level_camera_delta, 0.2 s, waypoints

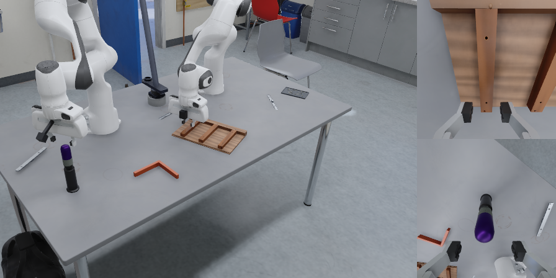R -489 761 1152, 1 100 -1, -95 1 30, 70. L -60 926 1593, 0 100 -1, 89 -1 -46, 38. Camera 986, 2 54 84, 100 -4 0

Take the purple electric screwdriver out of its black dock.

R503512500500499500482 L500500500500499500500
